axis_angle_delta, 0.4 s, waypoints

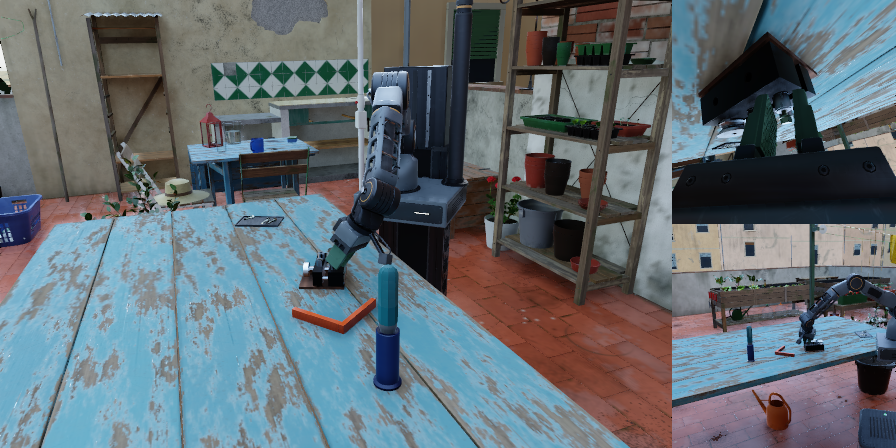R 597 36 831, 8 -53 -84, 98 -10 16, 19. Base. Camera 1533 494 1277, -85 -42 -32, -43 90 -3

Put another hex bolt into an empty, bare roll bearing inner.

position: -0.5 -0.2 2.5; rotation: -0.51 0.86 -0.05 0.6
base: 0.0 0.0 0.0
